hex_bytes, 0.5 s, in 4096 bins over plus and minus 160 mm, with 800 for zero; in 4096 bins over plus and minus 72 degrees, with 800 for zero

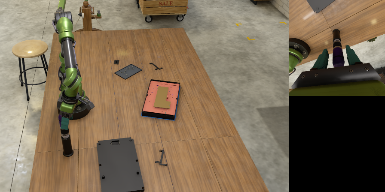R -297 947 1045, -21 98 3, -12 0 -99, 56. Camera 1902, 2 61 79, 100 -3 0

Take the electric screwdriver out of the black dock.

77F806983800800800677
